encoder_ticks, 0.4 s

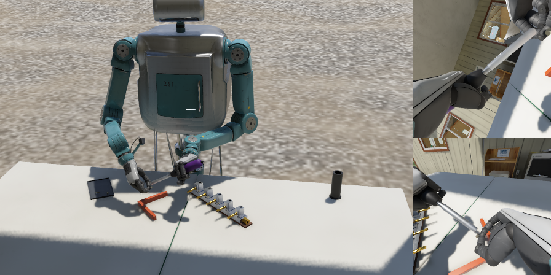R joints 13 17 -26 95 38 -56 35, 441 -62 833, -18 62 -77, 98 5 -19, 0, tips 18 41 106, 19 53 108, 7 45 63. L joints 6 9 -44 95 -75 -49 60, 494 94 893, 72 31 -62, -69 30 -66, 0, tips 35 -64 103, 20 -37 68, 5 -37 67. Torso joints 379. Base. Camera 2022 437 1841, -89 -15 -43, -16 99 -2
2198,2238,1753,3128,2477,1411,2451,0,18,41,106,19,53,108,7,45,63,2120,2154,1545,3130,1195,1495,2727,0,35,-64,103,20,-37,68,5,-37,67,379,0,0,2048

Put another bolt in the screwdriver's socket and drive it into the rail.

2198,2246,1758,3149,2479,1394,2460,0,21,56,96,22,39,98,7,45,62,2119,2154,1546,3133,1200,1495,2722,0,34,-66,102,21,-45,58,5,-46,56,379,0,0,2048
